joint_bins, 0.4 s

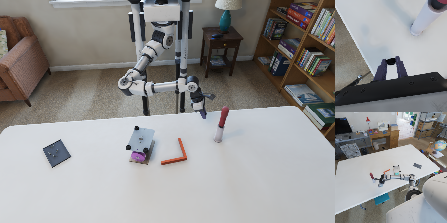R joints 49 64 -94 128 -115 80 4, 615 201 70, 11 37 -92, 95 -30 0, 24. Torso joints 650. Base. Camera 1388 -73 851, -72 6 -69, 9 100 -1

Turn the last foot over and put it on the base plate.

139 149 138 114 151 163 139 1 128 128 128 128
